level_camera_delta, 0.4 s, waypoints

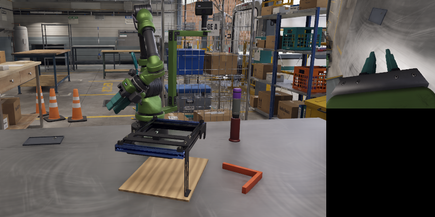R -187 260 1146, -74 67 6, 52 51 68, 30. Camera 431, 0 22 97, 100 0 0

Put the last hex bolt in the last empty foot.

R427517527477537474500
